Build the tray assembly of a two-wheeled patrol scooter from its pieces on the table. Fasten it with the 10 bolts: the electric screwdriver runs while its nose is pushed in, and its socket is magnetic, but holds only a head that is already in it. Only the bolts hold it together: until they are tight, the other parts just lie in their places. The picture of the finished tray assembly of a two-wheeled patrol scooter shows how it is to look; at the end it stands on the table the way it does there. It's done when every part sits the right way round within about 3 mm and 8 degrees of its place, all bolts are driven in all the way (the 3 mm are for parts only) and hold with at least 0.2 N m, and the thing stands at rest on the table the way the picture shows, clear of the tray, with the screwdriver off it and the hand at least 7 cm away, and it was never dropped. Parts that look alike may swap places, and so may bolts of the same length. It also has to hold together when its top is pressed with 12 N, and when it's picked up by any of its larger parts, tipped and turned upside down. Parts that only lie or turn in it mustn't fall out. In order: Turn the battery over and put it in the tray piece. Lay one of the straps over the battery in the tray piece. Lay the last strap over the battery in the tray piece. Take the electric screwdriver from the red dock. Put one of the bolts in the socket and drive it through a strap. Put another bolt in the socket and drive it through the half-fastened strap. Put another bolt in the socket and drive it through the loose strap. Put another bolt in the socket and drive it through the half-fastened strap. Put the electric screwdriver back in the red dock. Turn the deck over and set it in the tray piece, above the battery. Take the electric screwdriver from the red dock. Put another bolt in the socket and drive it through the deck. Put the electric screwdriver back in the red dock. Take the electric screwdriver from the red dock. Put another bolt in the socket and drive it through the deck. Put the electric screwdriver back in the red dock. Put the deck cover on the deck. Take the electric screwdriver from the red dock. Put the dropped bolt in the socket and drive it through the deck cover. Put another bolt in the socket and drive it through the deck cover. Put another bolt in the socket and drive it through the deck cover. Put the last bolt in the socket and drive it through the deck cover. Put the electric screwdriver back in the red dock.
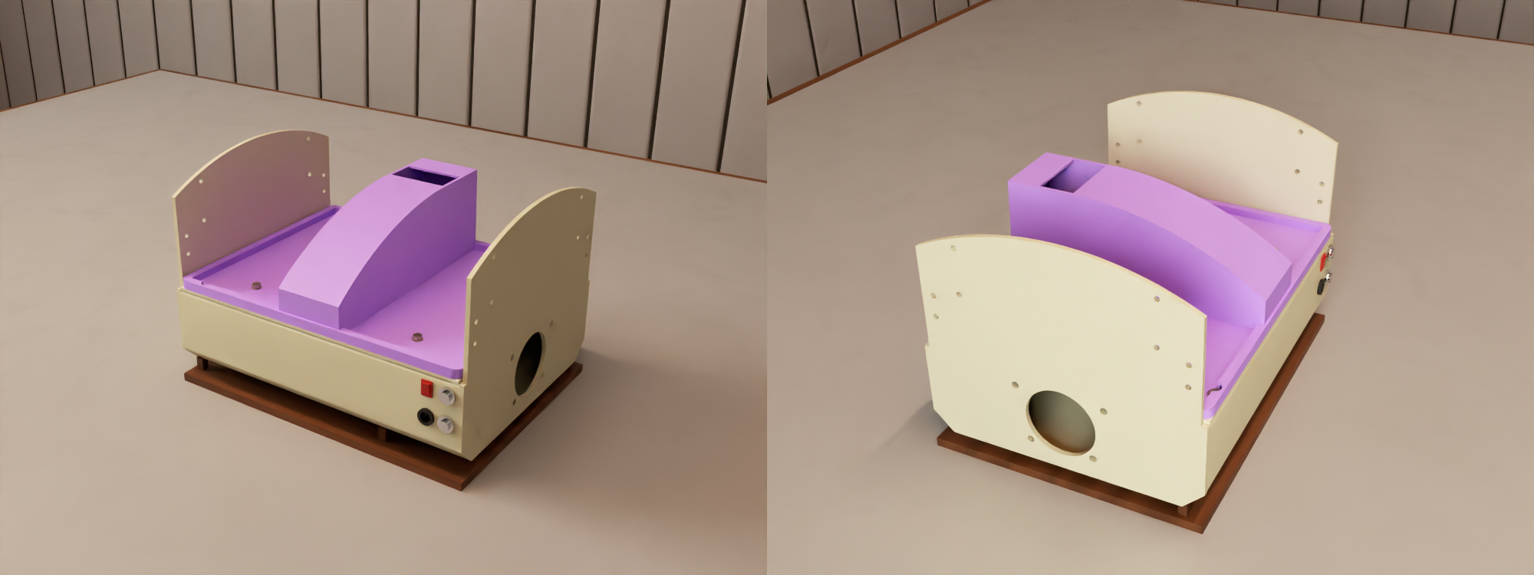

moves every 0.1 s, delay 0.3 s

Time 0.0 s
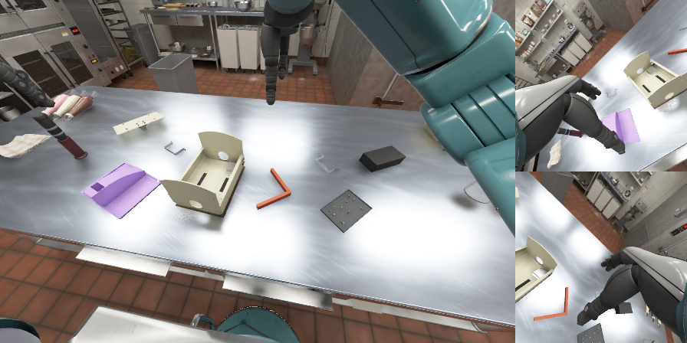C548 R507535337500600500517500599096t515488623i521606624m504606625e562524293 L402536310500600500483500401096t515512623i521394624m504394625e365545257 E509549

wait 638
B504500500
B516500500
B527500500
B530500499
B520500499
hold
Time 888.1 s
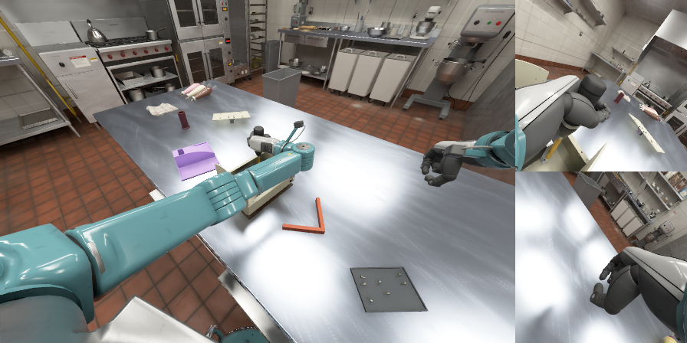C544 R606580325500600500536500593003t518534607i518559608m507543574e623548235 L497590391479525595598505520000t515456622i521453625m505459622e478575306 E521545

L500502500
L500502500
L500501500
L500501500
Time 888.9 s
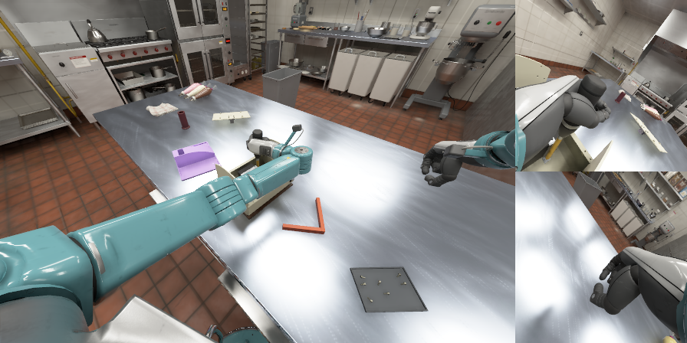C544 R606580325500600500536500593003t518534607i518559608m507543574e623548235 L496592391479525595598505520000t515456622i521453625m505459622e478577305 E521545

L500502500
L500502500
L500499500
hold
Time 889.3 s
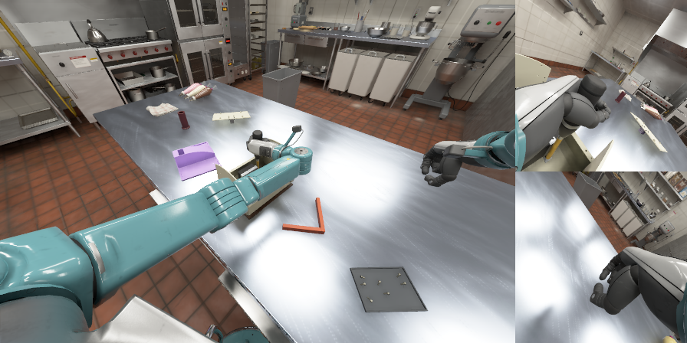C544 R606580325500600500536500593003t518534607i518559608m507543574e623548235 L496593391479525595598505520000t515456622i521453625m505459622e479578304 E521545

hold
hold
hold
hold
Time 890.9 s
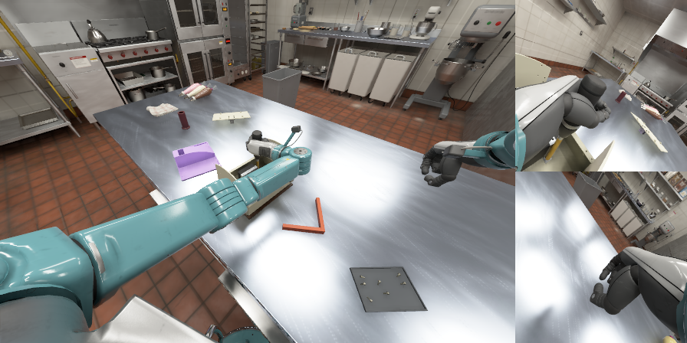C544 R606580325500600500536500593003t518534607i518559608m507543574e623548235 L496593391479525595598505520000t515456622i521453625m505459622e479578304 E521545

L502500500
L501499501
L501499502
L500499503i496534476
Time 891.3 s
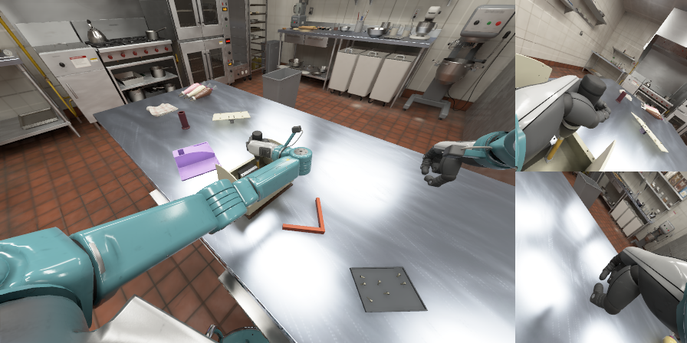C544 R606580325500600500536500593003t518534607i518559608m507543574e623548235 L496593390479525595598505520000t515456622i521453625m505459622e479578304 E521545

L499500502
L498500501
L498500500
L498500498
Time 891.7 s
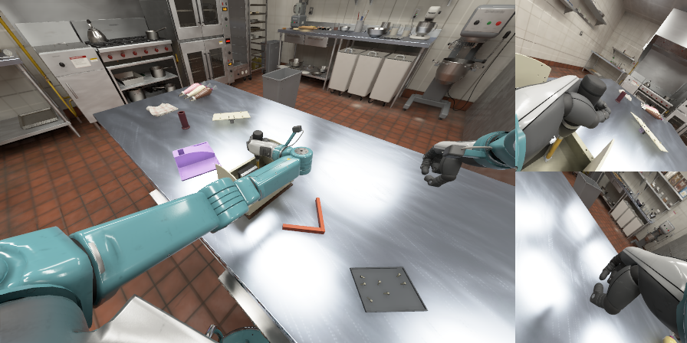C544 R606580325500600500536500593003t518534607i518559608m507543574e623548235 L496593391479525595598505520000t515456622i521453625m505459622e480577304 E521545

L498500498
hold
L500500502
hold
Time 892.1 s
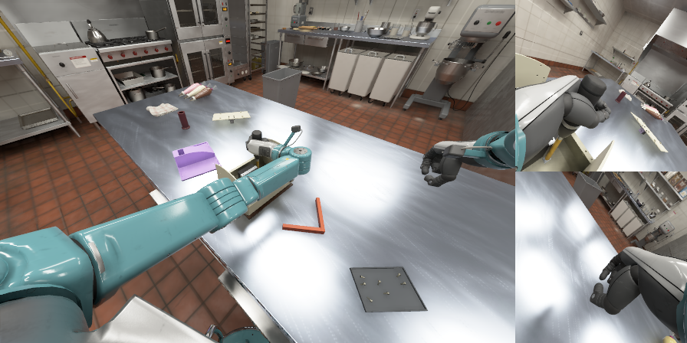C544 R606580325500600500536500593003t518534607i518559608m507543574e623548235 L496593391479525595598505520000t515456622i521453625m505459622e479578304 E521545

L500499501
hold
hold
hold
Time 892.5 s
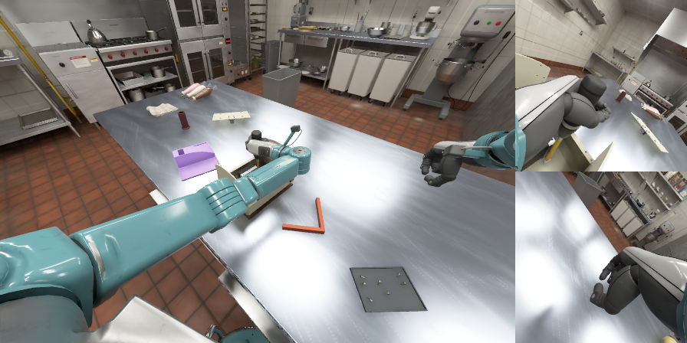C544 R606580325500600500536500593003t518534607i518559608m507543574e623548235 L495593391479525595598505520000t515456622i521453625m505459622e479578304 E521545

hold
Le507505491
hold
hold
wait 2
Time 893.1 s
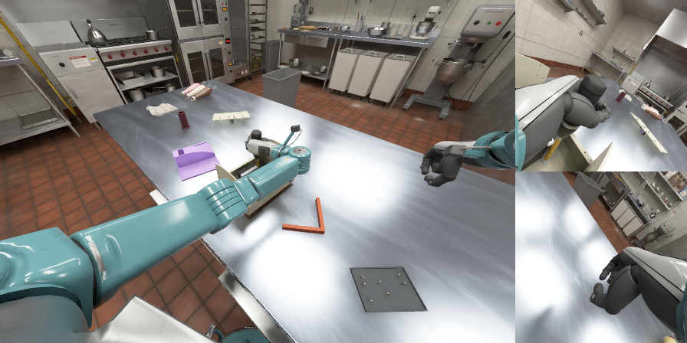C544 R606580325500600500536500593003t518534607i518559608m507543574e623548235 L495593392479525595598505520000t515456622i521453625m505459622e480579303 E521545

L500500500
hold
hold
hold
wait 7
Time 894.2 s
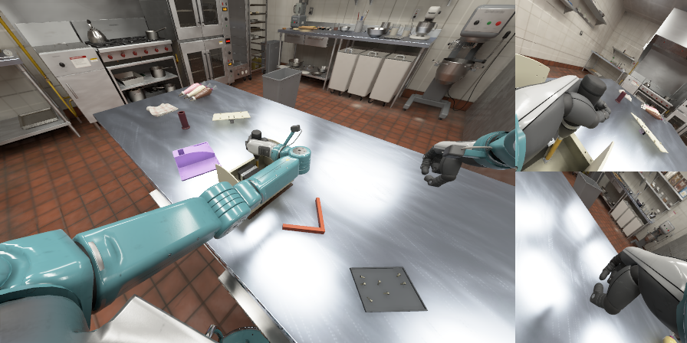C544 R606580325500600500536500593003t518534607i518559608m507543574e623548235 L495593392479525595598505520000t515456622i521453625m505459622e480579302 E521545

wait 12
L502500499
hold
L501500499
L500499499
L499499498
L500500498
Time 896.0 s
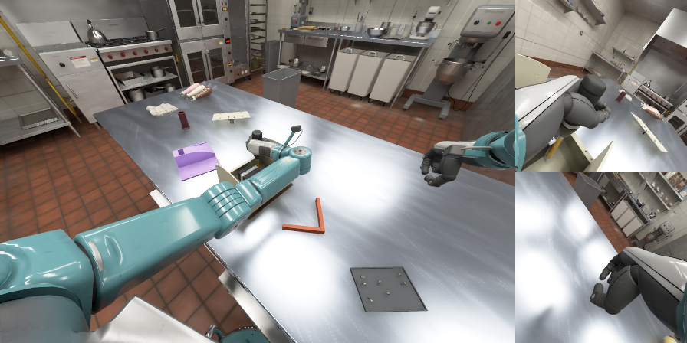C544 R606580325500600500536500593003t518534607i518559608m507543574e623548235 L496593391479525595598505520000t515456622i521453625m505459622e481579302 E521545

L501500499
L502500499
L502500500
L502500501
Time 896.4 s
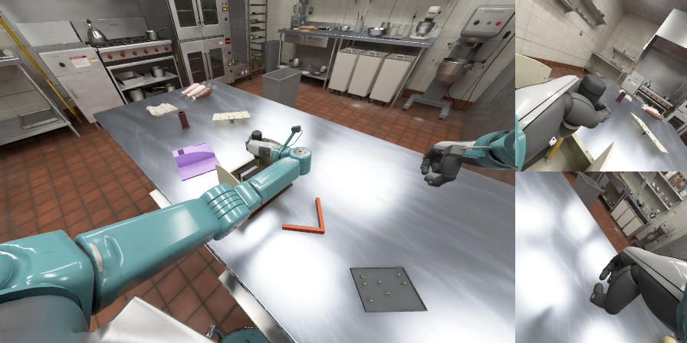C544 R606580325500600500536500593003t518534607i518559608m507543574e623548235 L496593391479525595598505520000t515456622i521453625m505459622e480580301 E521545

hold
L501500502
L499500502
L498499502
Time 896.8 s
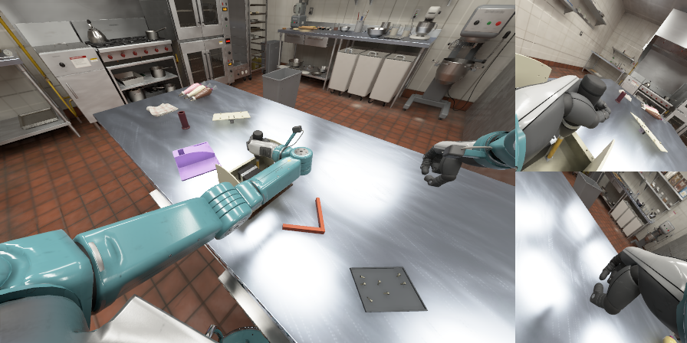C544 R606580325500600500536500593003t518534607i518559608m507543574e623548235 L496593391479525595598505520000t515456622i521453625m505459622e481579301 E521545

L498500500
L498500499
L498500498
L499500498
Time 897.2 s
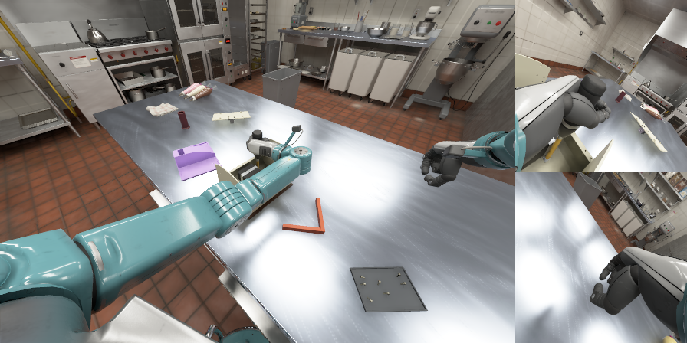C544 R606580325500600500536500593003t518534607i518559608m507543574e623548235 L496593392479525595598505520000t515456622i521453625m505459622e481578302 E521545

L502500498
L504500497
L504500498
hold
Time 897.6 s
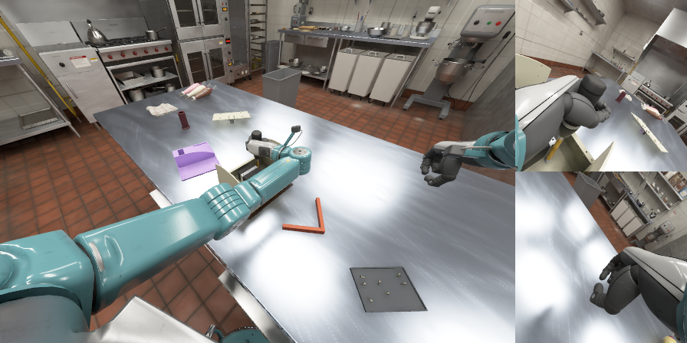C544 R606580325500600500536500593003t518534607i518559608m507543574e623548235 L496593391479525595598505520000t515456622i521453625m505459622e480580301 E521545

hold
L500499500
hold
hold
Le504502495
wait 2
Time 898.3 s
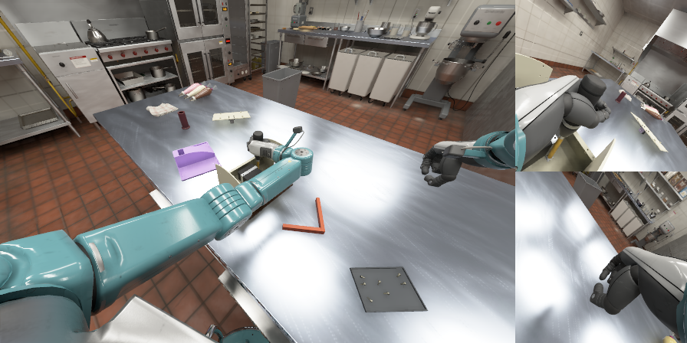C544 R606580325500600500536500593003t518534607i518559608m507543574e623548235 L497593390479525595598505520000t515456622i521453625m505459622e481579301 E521545

hold
hold
hold
hold
hold
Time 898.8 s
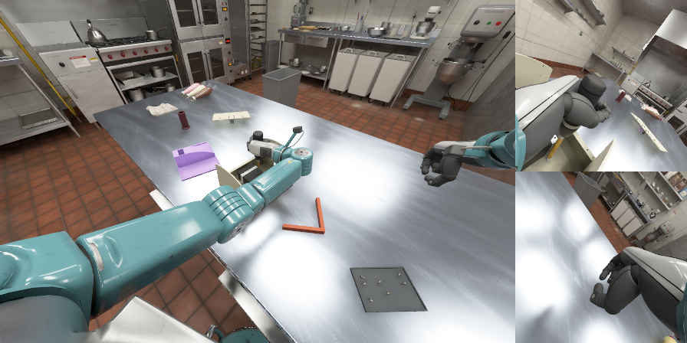C544 R606580325500600500536500593003t518534607i518559608m507543574e623548235 L497593390479525595598505520000t515456622i521453625m505459622e482580300 E521545

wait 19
L499500501
L498500503
L497500504
L497501503
hold
hold
L499500500
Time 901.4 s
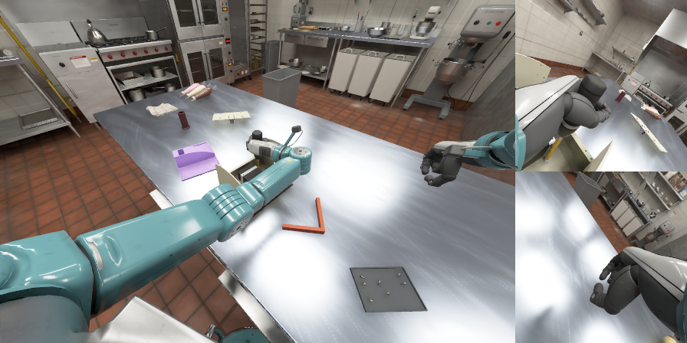C544 R606580325500600500536500593003t518534607i518559608m507543574e623548235 L496593391479525595598505520000t515456622i521453625m505459622e482579300 E521545

hold
hold
hold
hold
hold
